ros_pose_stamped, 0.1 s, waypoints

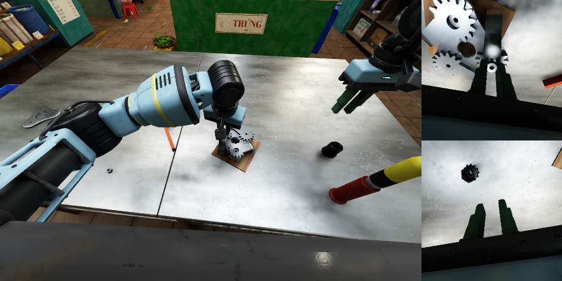R 535 -348 179, 0 0 -100, 0 100 0, 24. L 533 -28 67, 19 -7 -98, 34 94 0, 15. Base. Camera 211 4 460, 57 3 -82, 5 -100 0
right_pose: {position: {x: 0.5347, y: -0.3484, z: 0.1794}, orientation: {x: 0.001, y: -1.000, z: 0.002, w: 0.001}}
right_gripper: {position: 0.0235}
left_pose: {position: {x: 0.5334, y: -0.0278, z: 0.0672}, orientation: {x: 0.172, y: 0.980, z: -0.018, w: 0.098}}
left_gripper: {position: 0.0155}
base: {forward: 0.0000, left: 0.0000, turn_left: 0.000}

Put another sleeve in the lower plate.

right_pose: {position: {x: 0.5346, y: -0.3486, z: 0.1790}, orientation: {x: 0.002, y: -1.000, z: 0.000, w: 0.002}}
left_pose: {position: {x: 0.5328, y: -0.0275, z: 0.0624}, orientation: {x: 0.171, y: 0.980, z: -0.019, w: 0.103}}
left_gripper: {position: 0.0091}
base: {forward: 0.0000, left: -0.0005, turn_left: 0.000}
